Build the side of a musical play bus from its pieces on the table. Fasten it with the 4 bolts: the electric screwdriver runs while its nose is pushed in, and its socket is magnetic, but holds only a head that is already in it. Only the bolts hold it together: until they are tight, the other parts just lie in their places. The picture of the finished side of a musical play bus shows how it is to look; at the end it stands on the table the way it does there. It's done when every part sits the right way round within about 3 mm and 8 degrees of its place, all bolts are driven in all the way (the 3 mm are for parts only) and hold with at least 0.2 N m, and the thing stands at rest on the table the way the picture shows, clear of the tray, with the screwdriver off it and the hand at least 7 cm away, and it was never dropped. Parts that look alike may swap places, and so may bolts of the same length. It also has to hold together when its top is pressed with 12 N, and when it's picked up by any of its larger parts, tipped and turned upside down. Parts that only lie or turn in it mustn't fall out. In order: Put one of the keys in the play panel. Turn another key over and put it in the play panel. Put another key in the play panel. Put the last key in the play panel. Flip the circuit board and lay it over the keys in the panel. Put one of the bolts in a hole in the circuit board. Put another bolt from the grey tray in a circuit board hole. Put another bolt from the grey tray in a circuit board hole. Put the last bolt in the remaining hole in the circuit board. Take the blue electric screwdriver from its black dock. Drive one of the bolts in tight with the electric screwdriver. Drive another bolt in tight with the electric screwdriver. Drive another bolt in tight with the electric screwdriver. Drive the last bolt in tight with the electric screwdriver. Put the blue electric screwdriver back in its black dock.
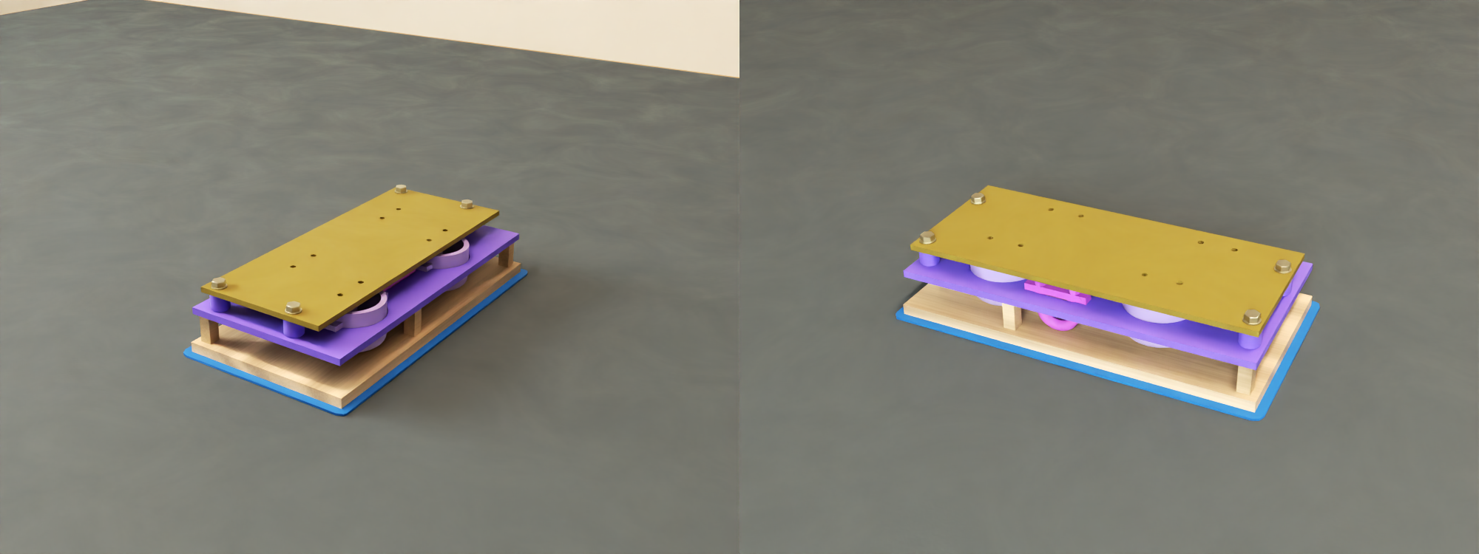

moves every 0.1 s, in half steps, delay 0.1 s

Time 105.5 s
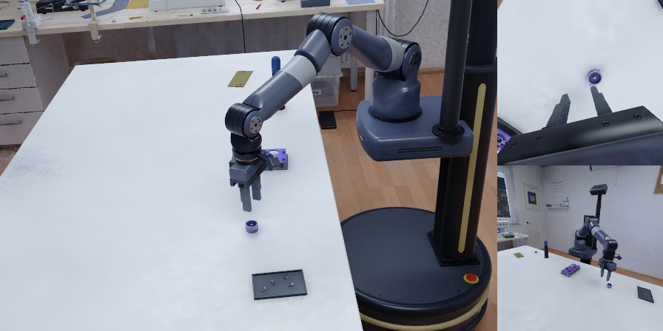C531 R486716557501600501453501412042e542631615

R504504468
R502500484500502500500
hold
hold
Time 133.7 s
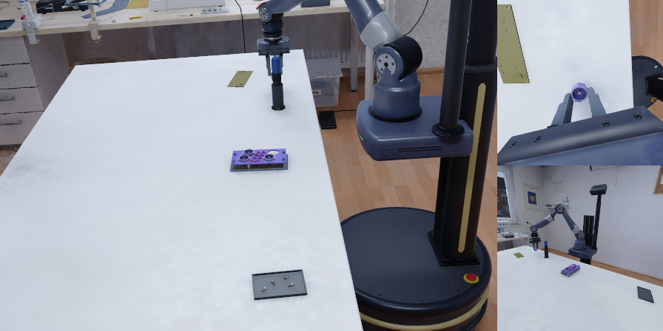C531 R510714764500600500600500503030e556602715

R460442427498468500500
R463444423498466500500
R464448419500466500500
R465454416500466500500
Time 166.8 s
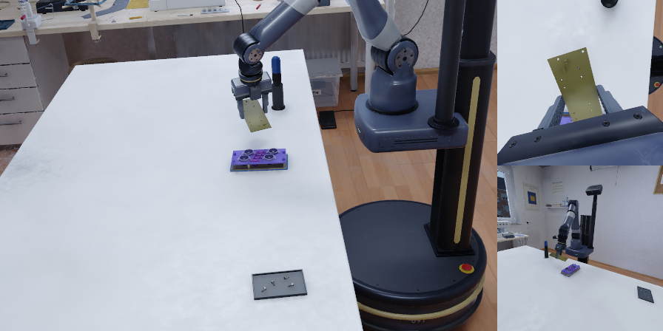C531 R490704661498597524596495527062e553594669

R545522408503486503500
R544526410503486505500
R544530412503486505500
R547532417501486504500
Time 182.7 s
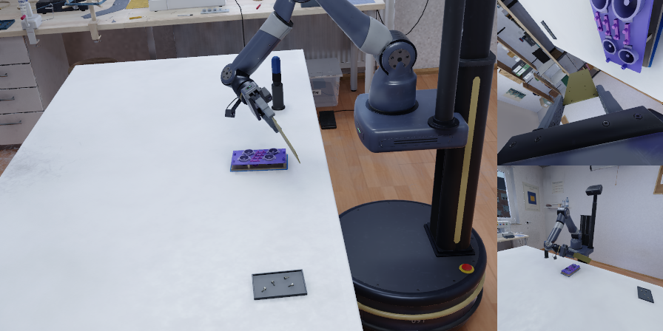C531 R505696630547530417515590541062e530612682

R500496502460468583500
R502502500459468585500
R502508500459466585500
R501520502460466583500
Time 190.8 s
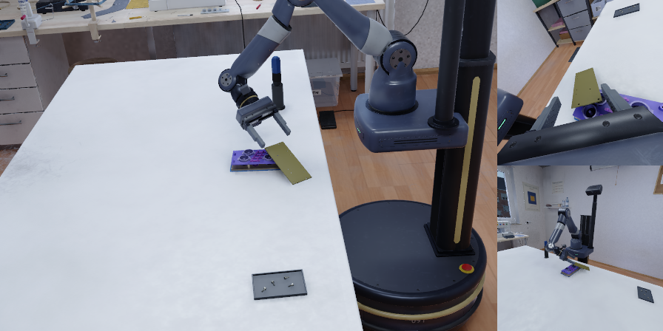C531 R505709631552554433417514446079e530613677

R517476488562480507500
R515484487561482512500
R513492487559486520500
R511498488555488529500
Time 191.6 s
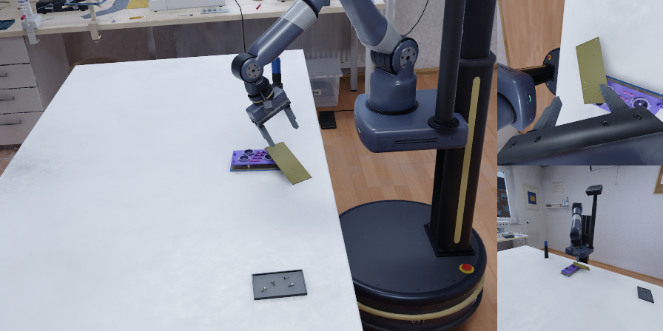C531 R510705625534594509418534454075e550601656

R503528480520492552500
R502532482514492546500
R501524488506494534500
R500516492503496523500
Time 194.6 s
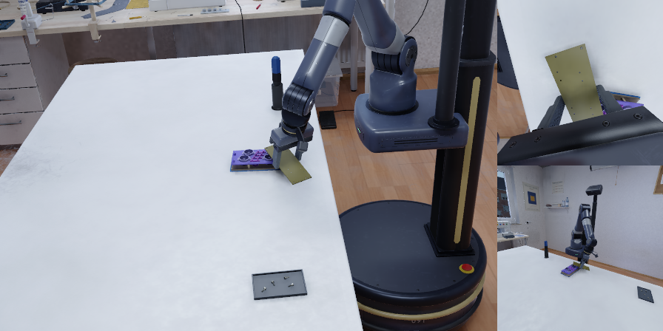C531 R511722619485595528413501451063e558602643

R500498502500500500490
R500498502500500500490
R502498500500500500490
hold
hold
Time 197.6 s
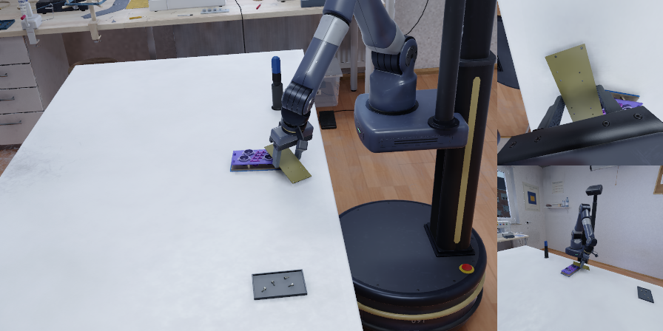C531 R511721619485595528413501451062e558602643

R485474511496478489500
R477474517496464483500
R470472522492450480500
R463474526489438477500
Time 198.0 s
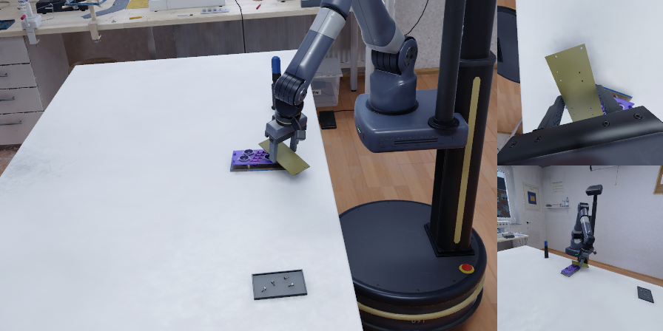C531 R508716621489596524422507438062e558600648

R458482529487432478500
R456496529484432482500
R459508527483436486500
R468518523486446490500
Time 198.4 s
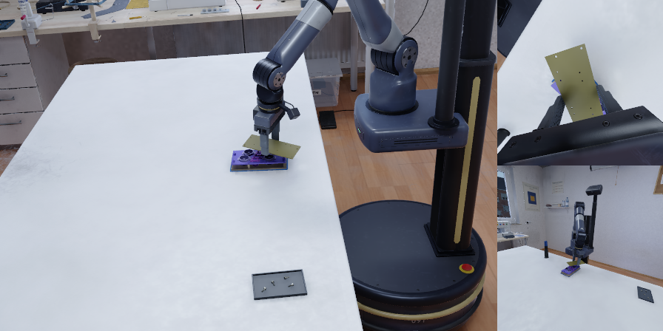C531 R499713627497599511462509408062e554598656

R480520516489460495500
R489518510494476499500
R494514507496490501500
R499510504498496501500
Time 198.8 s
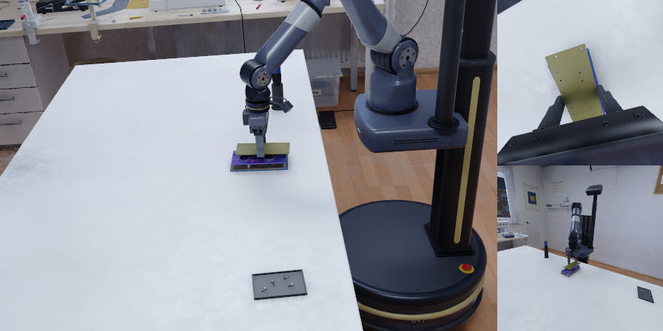C531 R493717630500600502492502400062e548601659

R501506502
hold
hold
hold
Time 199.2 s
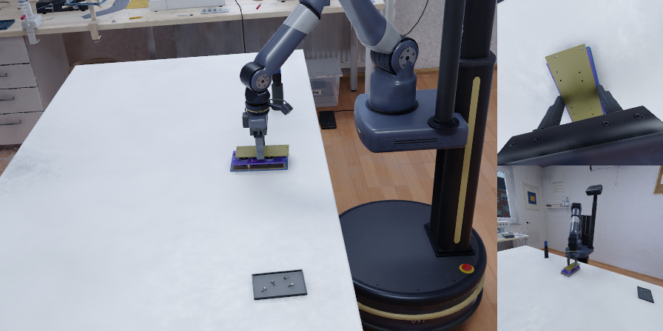C531 R493719631499600501494501400062e547601659

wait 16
R500498500
R496500501500500498500
R491500502
R489500502
R489502502500498500500
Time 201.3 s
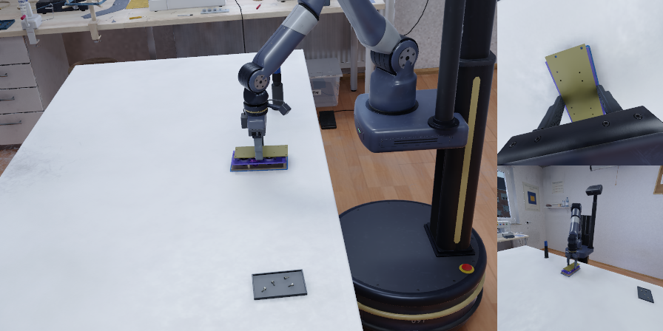C531 R492719630500600501493501400062e546602659

R493504503
R498506501
R502508500
hold
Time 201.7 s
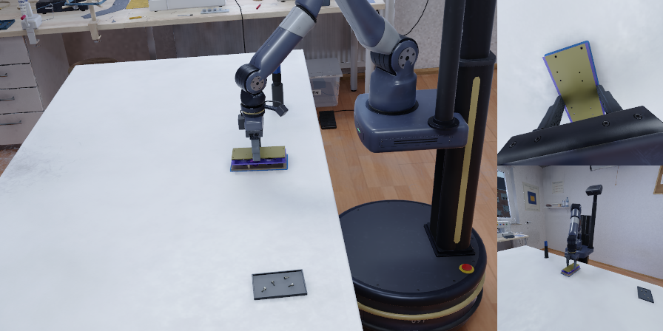C531 R490720630501600501494501400062e545603658

R501500502
hold
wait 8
R501498502500500500515
R502498500500500500510
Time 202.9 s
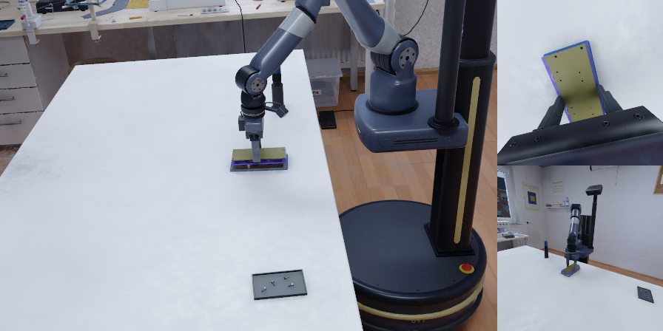C531 R490721630500600501494501400062e545604658

hold
hold
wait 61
R501496502
R501494502
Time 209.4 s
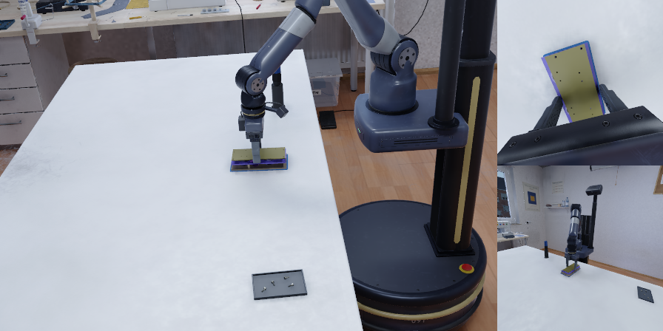C531 R490721630500600501494501400072e545604658

R501492502
R500488502
R500476502
R501466502
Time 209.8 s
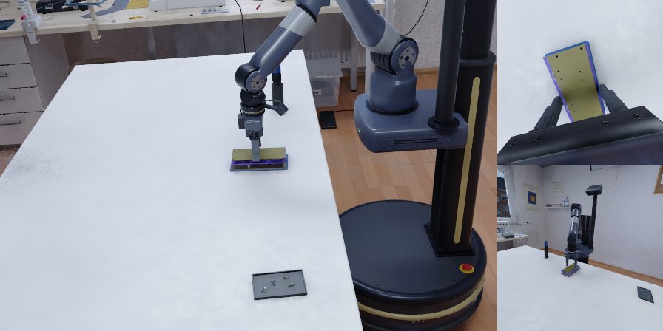C531 R490719630501600501494501400072e545603658

R502458500
R502454500
R501460502
R500468502
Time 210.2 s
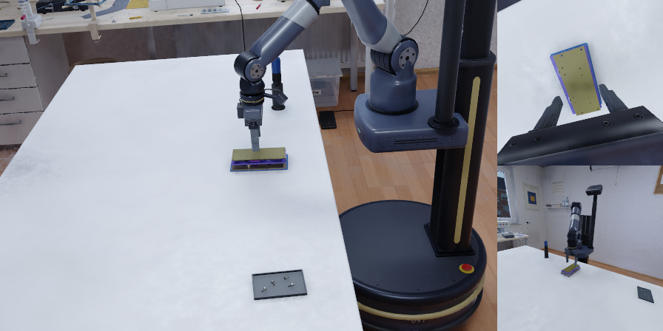C531 R490710630500600501494501400072e549600660

R500482502
hold
R502498500
hold
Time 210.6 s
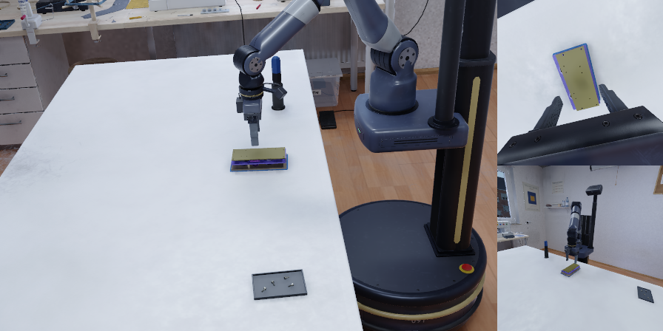C531 R490707630500600501494501400072e551598661

hold
hold
B500504500
B500511500
B500519500
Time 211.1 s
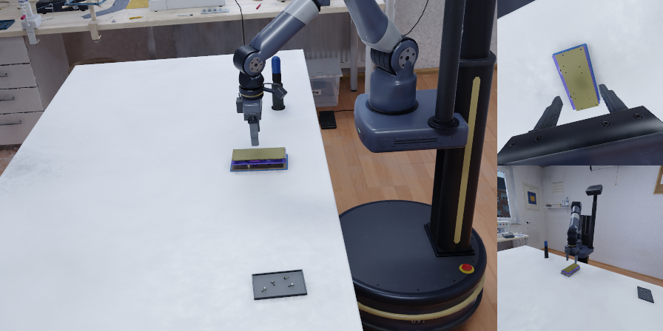C531 R490707630500600501494501400072e551598661

B500527500
B499534500
B499541500
B500547500
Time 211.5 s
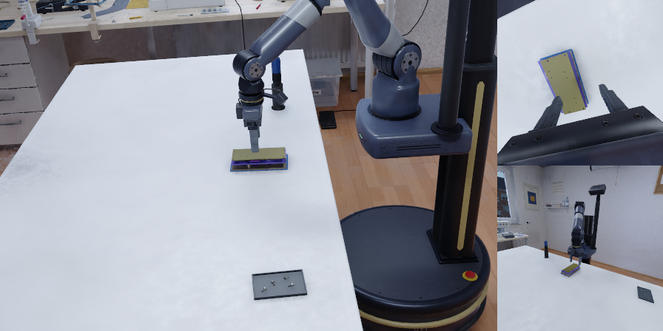C531 R490707619501600501494501400072e551598650

B500553500
B500558500
B499562500
B499565500
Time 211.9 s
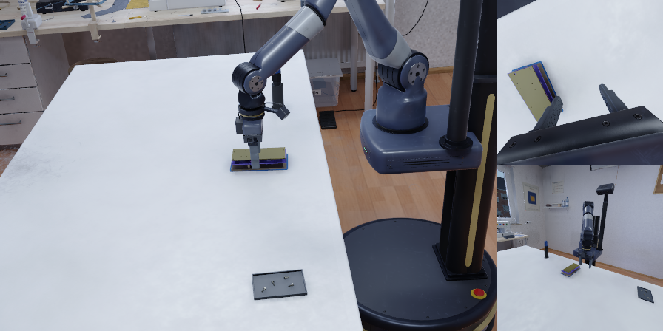C531 R490707599501600501494501400072e551598627

B499569500
B500570500
B500570500
B500571500
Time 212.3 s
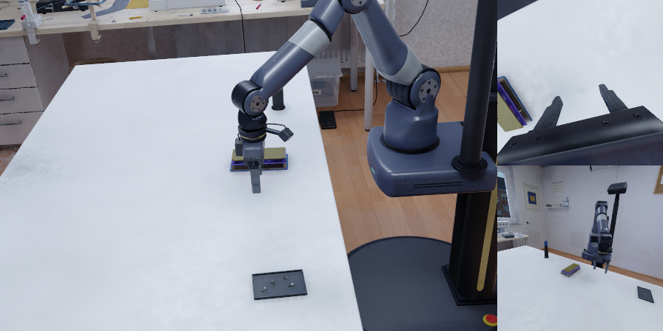C531 R490707566500600501494501400072e551598597

B499571500
B499568500
B499566500
B500562500
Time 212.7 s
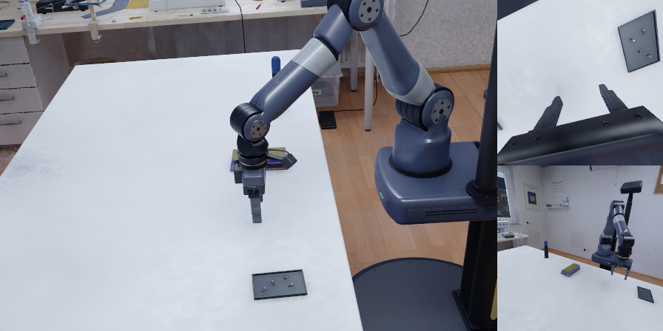C531 R490707539501600501494501400072e550598567

B500558500
B500553500
B499547500
B499541500
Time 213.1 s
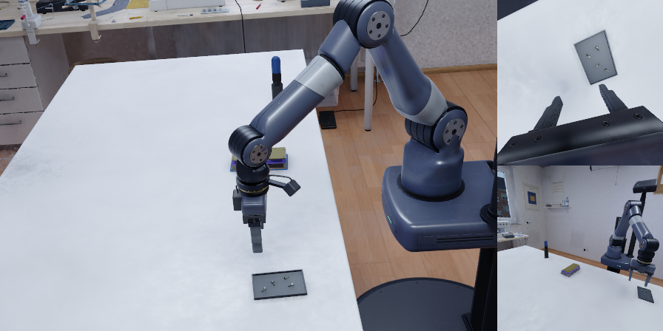C531 R490707510500600501494501400072e550598541

B500534500
B500527500
B500519500
B500511500
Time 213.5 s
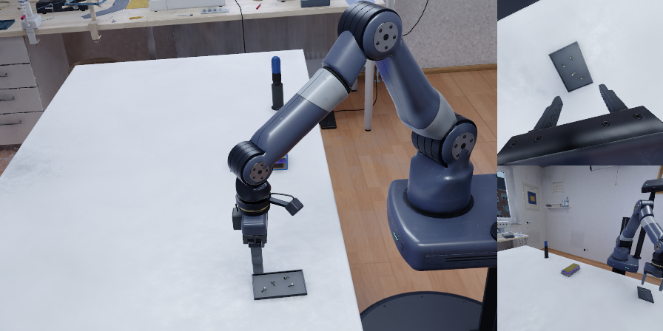C531 R490707496500600501494501400072e550598526

hold
hold
hold
hold
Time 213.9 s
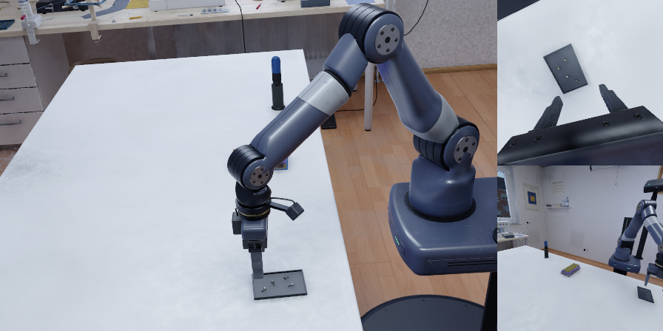C531 R490707492500600501494501400072e550598523

hold
hold
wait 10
R501500502500504500460
R503502503500514500460
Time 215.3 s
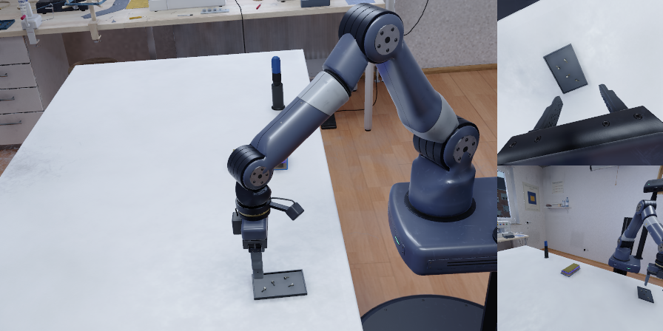C531 R490707492500600501494501400072e550598523

R507504506500530500460
R510508509502552500460
R512512511502570499460
R516516512502586499466
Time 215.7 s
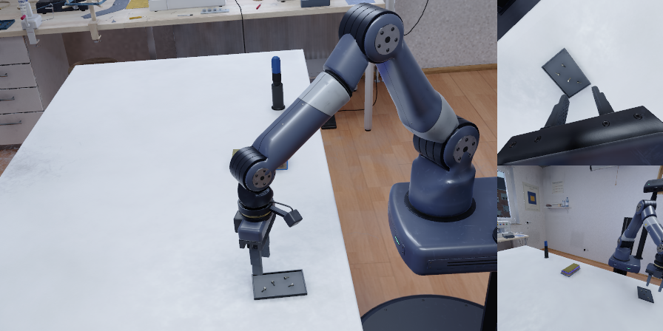C531 R491708493501600502471502404046e550598523

R517518514504596499500
R517518514504598499500
R517520514504598501500
R517520514506598501500
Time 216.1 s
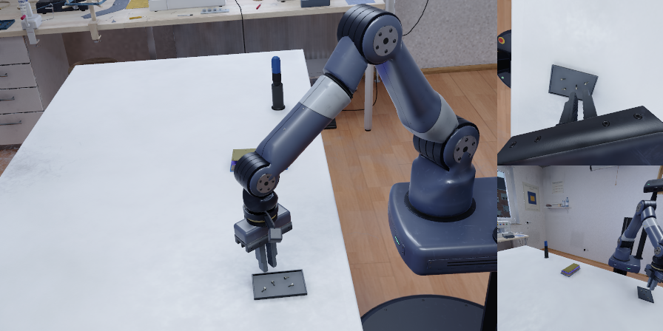C531 R494713496504600503413505452012e550599523

R517518514506600501500
R517518514506598499500
R517518514508598502500
R515518514508594502500
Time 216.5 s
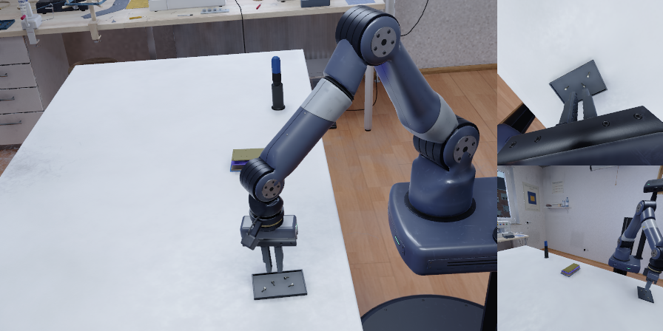C531 R498717499506600505403505524012e549599523

R514518511506586501500
R512518511506568501500
R510518509504548501500
R505514505502528500500
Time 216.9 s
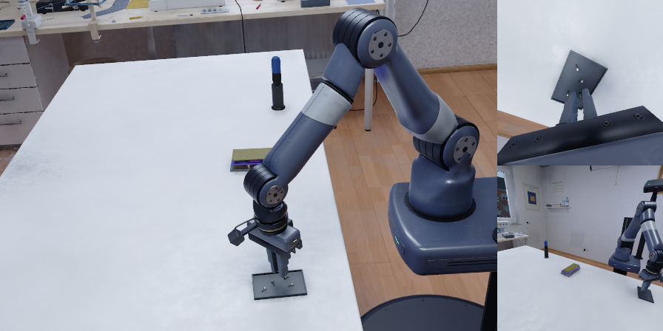C531 R501721501508600506432501573012e547600523

R501510502500512500500
R501508502
R503504503
hold
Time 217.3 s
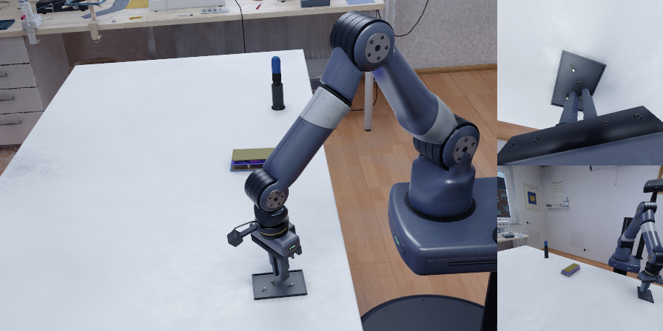C531 R501724501508599506439501579012e546601522

hold
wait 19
R502500500500502500500
R502504500500508500500
R502508500500514500500
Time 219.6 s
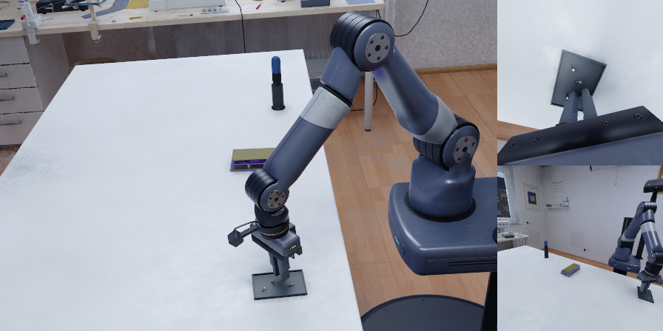C531 R501724501508599506439501579012e546601522

R501510502500516500500
R501510502500512500500
R501510502
R501510502
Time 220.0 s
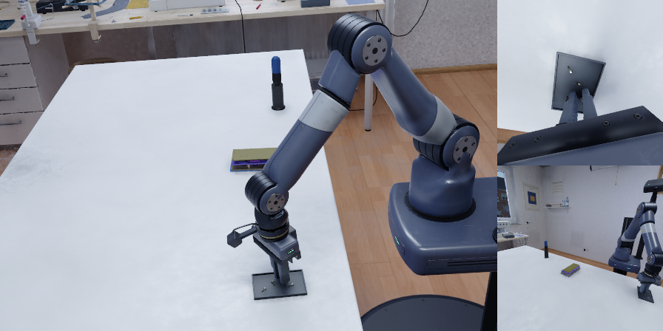C531 R501726501509599505447500585012e545603522

R501506502
R501498502
hold
R502500500
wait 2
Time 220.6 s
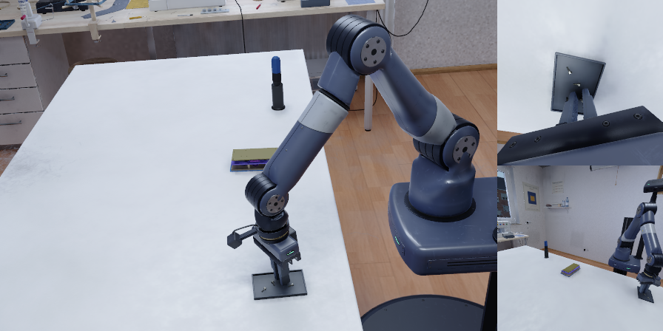C531 R501727501509599505448500585012e544603522

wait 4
R500500502500500500488
hold
R502500500
hold
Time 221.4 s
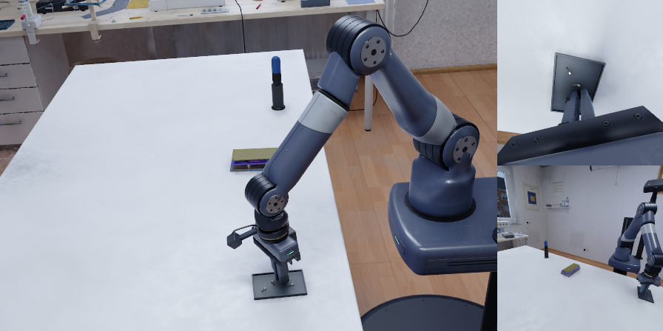C531 R501727501509599505448500585006e544603522

hold
hold
hold
hold
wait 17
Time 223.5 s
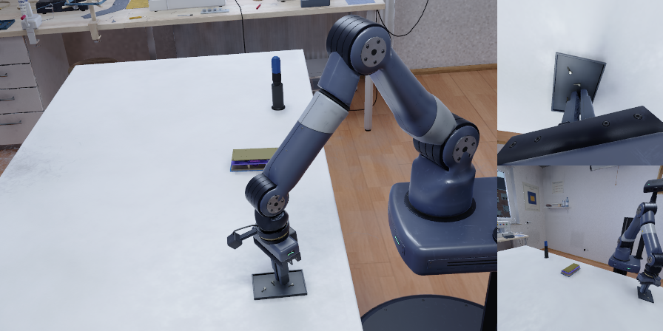C531 R501727501509599505448500585006e544603522

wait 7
R501498502
hold
R500494502
R500488502
R500484508501504502500
R502482519506510501500
R503480538510520500500
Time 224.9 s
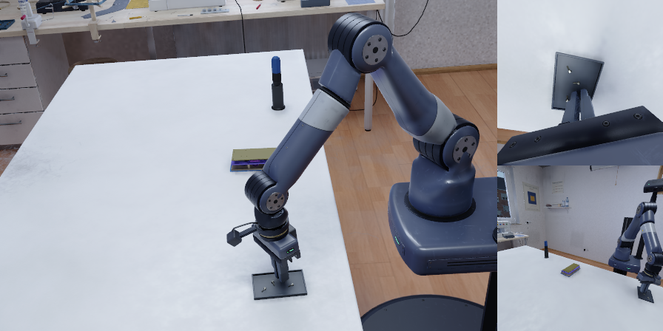C531 R501725502509599506449500586006e545602522

R507480559516532502500
R508476578524544504500
R506472594532554505500
R506474606535560508500
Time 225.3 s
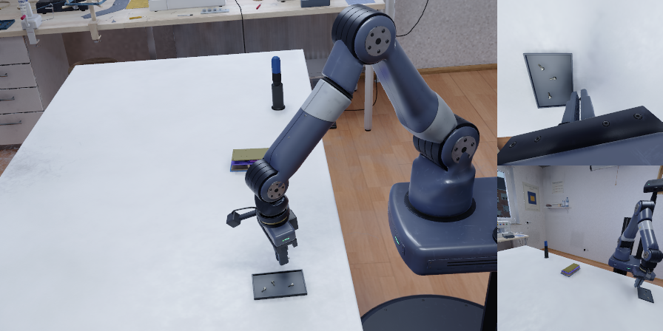C531 R502721513510598515470488595006e548599526

R507476611534560512500
R507480611536560515500
R508484607538558515500
R507486609539558519500
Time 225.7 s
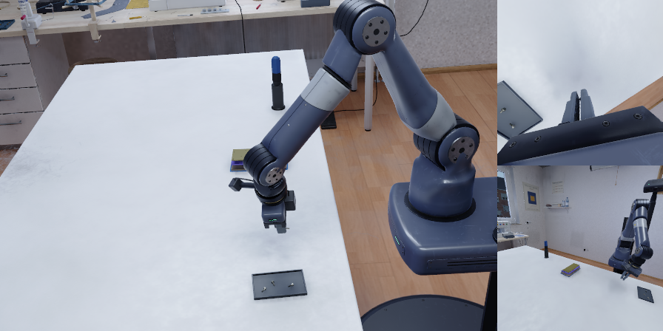C531 R503716536513593534514464592006e548597532

R509488611538556521500
R509488611540554524500
R507486611541552526500
R507484609540550530500
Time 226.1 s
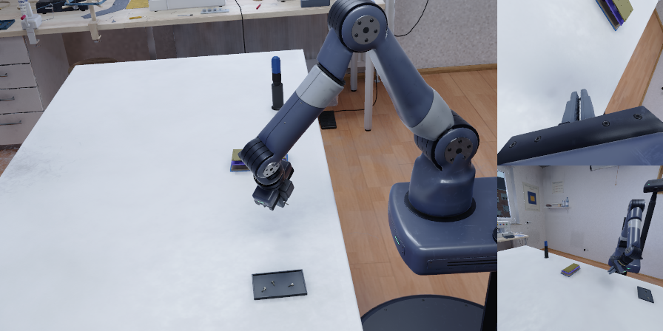C531 R505713560518583553556447564006e546598538

R509482607542548533500
R509484609541546534500
R507488611543544537500
R507494611543540537500
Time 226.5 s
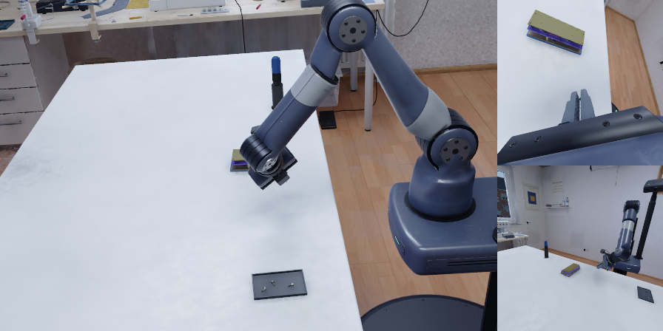C531 R507709583523569568584451522006e542600545

R507496611542538539500
R506498606542534541500
R507502602542530541500
R508506588539524536500
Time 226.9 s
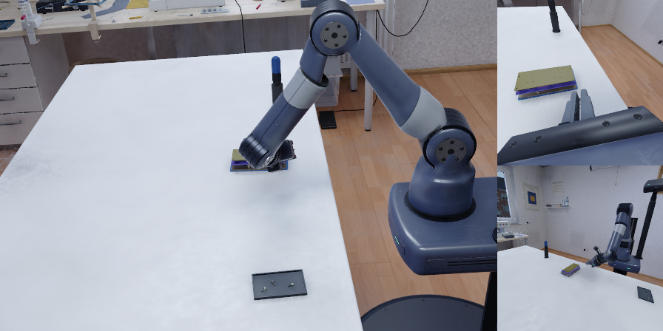C531 R508708607527553580596477483006e536605555

R506510569530518530500
R504514550522512522500
R503514530511506513500
R501514513505502505500
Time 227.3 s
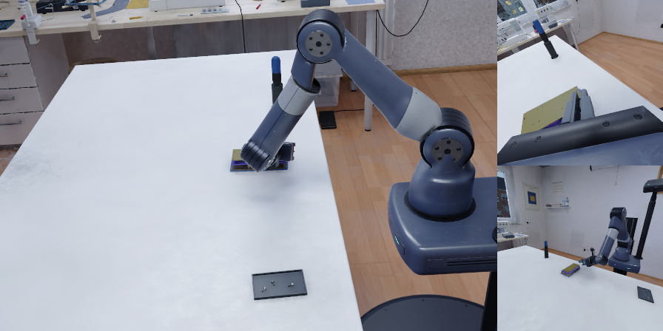C531 R509711622529540587594504467006e531612563

R501510504
hold
R502502500
hold
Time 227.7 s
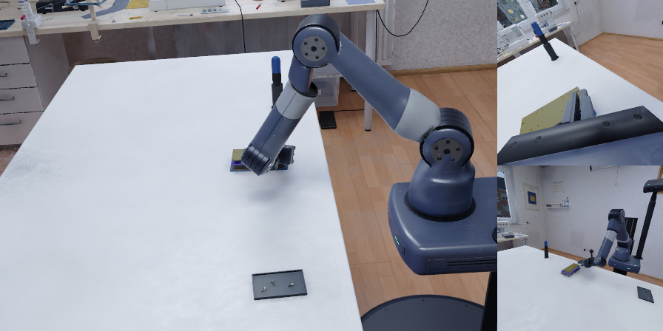C531 R509713624529539587594507466006e529615564

hold
hold
hold
hold
hold
hold
R500498500
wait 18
R502500500
R504504501
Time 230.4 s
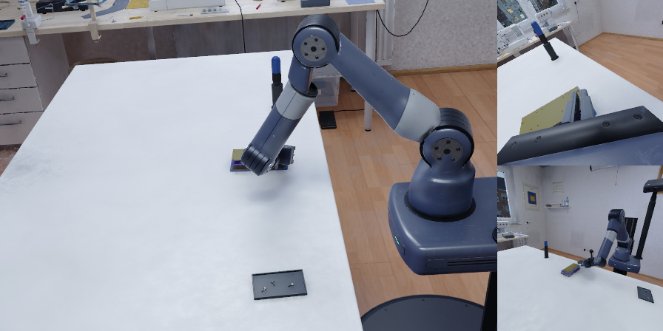C531 R509713624529539587594507466006e529615564

R506510501
R504512501
R502510500
R502506500
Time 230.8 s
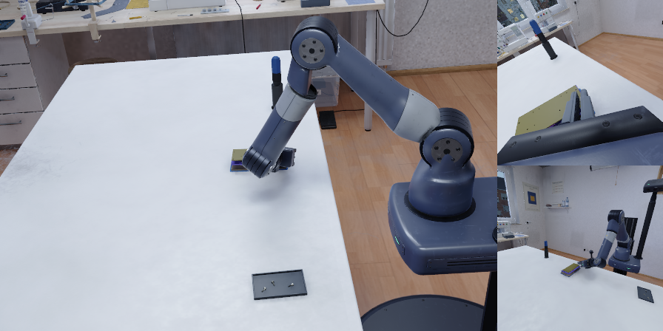C531 R510715624529539587594507466006e528616565

R502504499
R500504500500500502500
R500502500
R502502500
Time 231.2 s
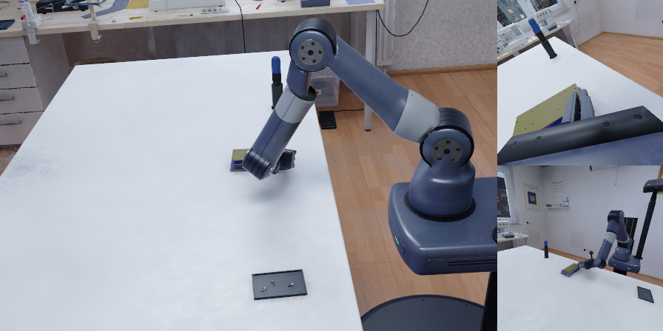C531 R509716624529539587594507466006e527617565

R502502499
R502502500
R504504501
R501504502
